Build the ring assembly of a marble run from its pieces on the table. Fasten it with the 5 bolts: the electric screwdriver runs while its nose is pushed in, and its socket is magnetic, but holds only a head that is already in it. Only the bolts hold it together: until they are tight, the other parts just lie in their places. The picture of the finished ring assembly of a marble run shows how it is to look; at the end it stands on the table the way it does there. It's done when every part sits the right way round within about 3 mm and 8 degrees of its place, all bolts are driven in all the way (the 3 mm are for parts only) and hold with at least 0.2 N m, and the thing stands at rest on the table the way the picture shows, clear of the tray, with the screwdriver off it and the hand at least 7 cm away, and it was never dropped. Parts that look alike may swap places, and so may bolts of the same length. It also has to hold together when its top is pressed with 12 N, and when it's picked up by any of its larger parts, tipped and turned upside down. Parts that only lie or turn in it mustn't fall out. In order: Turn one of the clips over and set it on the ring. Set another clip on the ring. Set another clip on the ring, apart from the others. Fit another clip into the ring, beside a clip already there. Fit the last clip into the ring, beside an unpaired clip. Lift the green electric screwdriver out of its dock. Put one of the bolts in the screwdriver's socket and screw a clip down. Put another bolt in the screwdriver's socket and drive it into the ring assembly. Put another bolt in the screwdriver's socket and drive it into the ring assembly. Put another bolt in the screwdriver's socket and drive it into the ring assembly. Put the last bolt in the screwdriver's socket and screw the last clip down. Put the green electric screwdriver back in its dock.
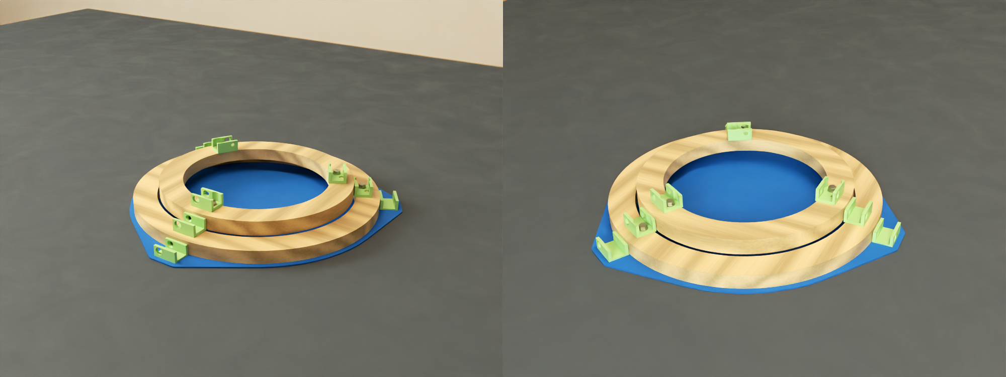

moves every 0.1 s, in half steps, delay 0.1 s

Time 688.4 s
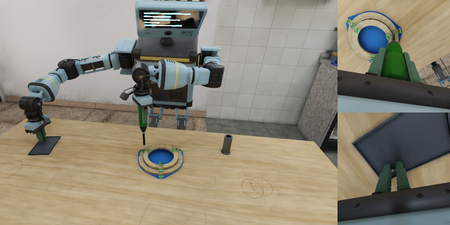C528 R339661465500600500480500402011e357586537 L474615444500600501450499587033e548566461

R506488499500524500500
R514492496500544500500
R519498496500558500500
R517504497500556500500
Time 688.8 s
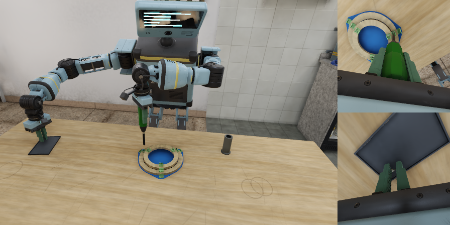C528 R341660464500600501451501413011e357585538 L474615444500600501450499587033e548566461

R512508497500544500500
R508508498500522500500
R502506499
R500504500
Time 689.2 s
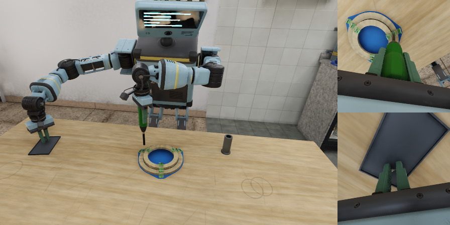C528 R343661464500600501435501424011e357586537 L474615444500600501450499587033e548566461

hold
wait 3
R498500501
hold
hold
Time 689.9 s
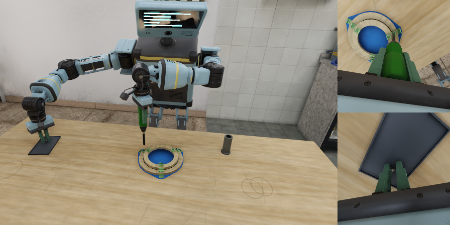C528 R343662464500600501435501424011e357586537 L474615444500600501450499587033e548566461

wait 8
R500500500498502501515
R500500500498502501504
R500498500500500500500
R502496499
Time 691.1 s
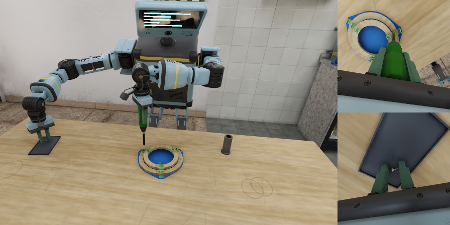C528 R343662464500600500434500425015e357586537 L474615444500600501450499587033e548566461

R502490499500498500494
R501482502500494500500
R498482501498474501500
R497488499497446502500
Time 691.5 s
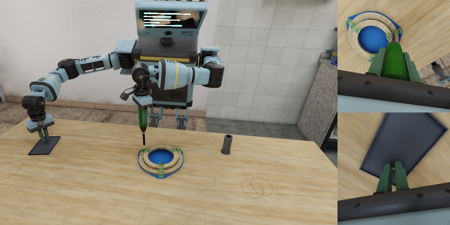C528 R343659464500600500438500421009e357585538 L474615444500600501450499587033e548566461

R496496498498428504500
R495500499499422505500
R495500499499420505500
R495498499499420505500e498492504
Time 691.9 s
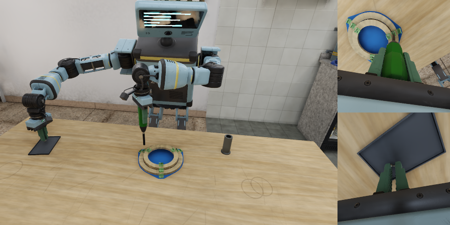C528 R342658464497600497488497401009e357585540 L474615444500600501450499587033e548566461

R496498498499422505500
R497498499500422507500
R496500500501426509500
R497500499500432507500
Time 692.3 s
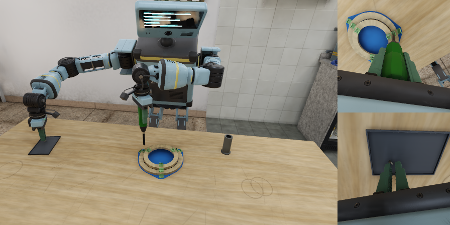C528 R341658463495600494547497412009e356584541 L474615444500600501450499587033e548566461

R497500499500446504500
R497498499500466504500
R497498499499482503500
R500500500501494502500
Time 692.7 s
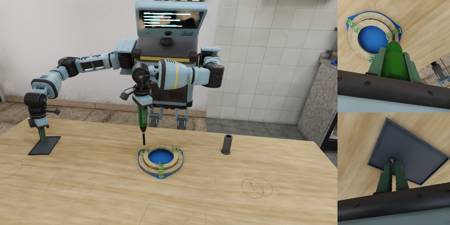C528 R341658463494599492574499433009e356584542 L474615444500600501450499587033e548566461

hold
R502500499500500500500
hold
hold
hold
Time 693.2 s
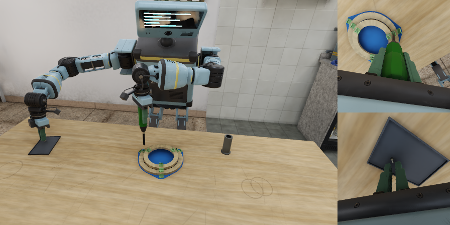C528 R341658463493599492575500434009e356584542 L474615444500600501450499587033e548566461

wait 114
R498502501
R497506499
R497510499500498500500
R497514499
R497514499
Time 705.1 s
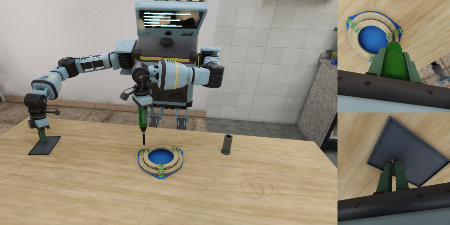C528 R340660463493599492576500435009e356584541 L474615444500600501450499587033e548566461

R500512500
R500510500
R500506500
hold
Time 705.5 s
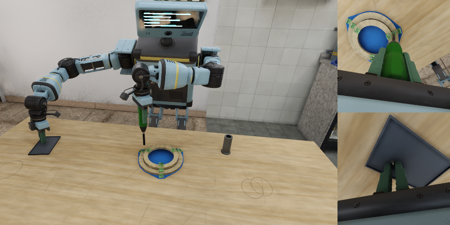C528 R340662463493599492576500435009e356585540 L474615444500600501450499587033e548566461

R500502500500500500491
hold
hold
hold
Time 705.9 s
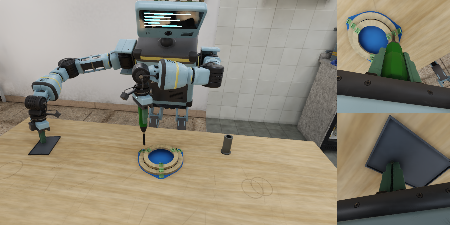C528 R340662463493599492576500435002e356585540 L474615444500600501450499587033e548566461

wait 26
R500498500 L500494500
R500490500 L500486500
R503472501499500498500 L502474508500496500500
R507454500 L506464522500490500500
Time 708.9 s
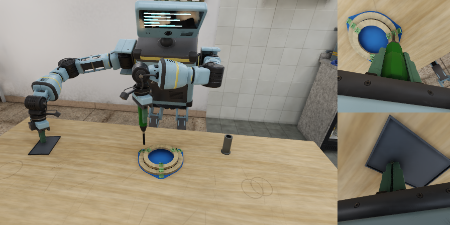C528 R340660463494599492576500435002e356584541 L474613444500600501450499586033e548565461

R530450503499506491500 L511462542500480500500
R559454505499512482500 L515462561500468500500
R582470505500516477500 L518466573500462500500
R597486507501520471500 L521472578500460500500
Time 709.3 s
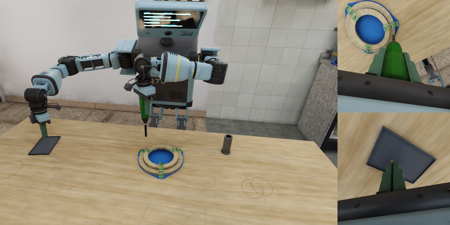C528 R349650463502600491571492430002e355582544 L476605454500600501434500575033e553561461

R605498507502520468500e498494508 L518484569500466500500
R608500505501520467500 L514494555502472499500
R608500505503522466500 L508502533502482499500
R609502507506522466500 L503506512
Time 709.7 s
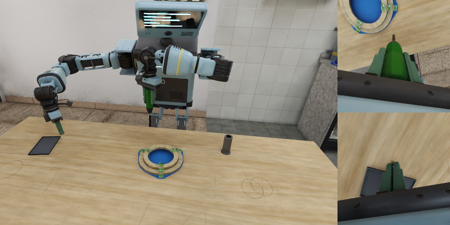C528 R372649465524597491556478420002e355581546 L480603468500600501418500558033e556559461

R606500506506520466500 L499508503e503498501
R608500505506518466500
R608498505507520465500
R606500506510520466500
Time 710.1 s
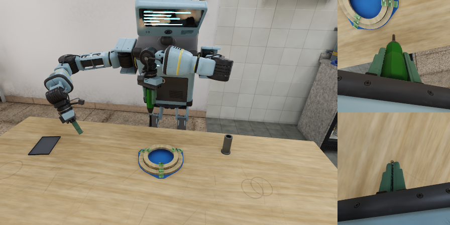C528 R396649466546588490537471412002e355582545 L480604469500600501418500557033e556559461

R607496504508518467500
R611496506511516468500
R607496508513516467500
R607496508513516467500
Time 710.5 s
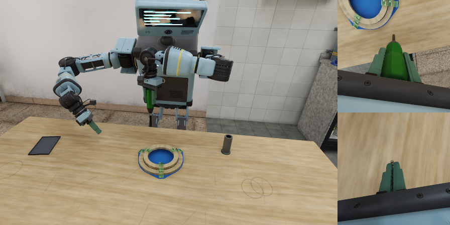C528 R420648468565576490517473405002e357587542 L480604469500600501418500557033e556559461

R605496507513514467500
R604496506513514467500
R604494506515512467500e514530468
R602494507515512467500
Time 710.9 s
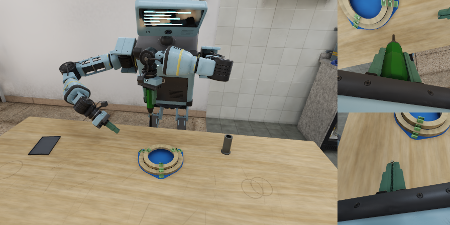C528 R444647469580558489500481402002e359593536 L480604469500600501418500557033e556559461

R599494506517510469500
R594494505516508472500
R585496503513506476500
R575496501509506480500
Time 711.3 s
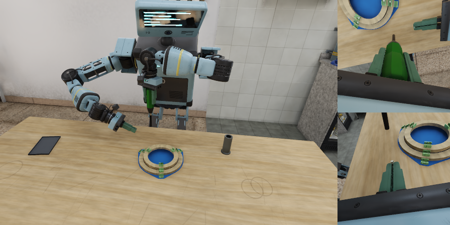C528 R465646471591540489490495401002e365603529 L480604469500600501418500557033e556559461

R563496500506504487500e523522468
R550498498503502493500
R536500497
R522500498 L500496500
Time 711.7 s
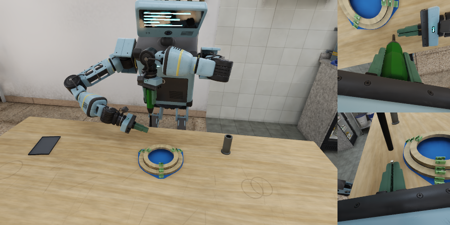C528 R479645470594533488488500401002e369607523 L480604469500600501418500557033e556560461

R511500498
R504500500
hold
hold
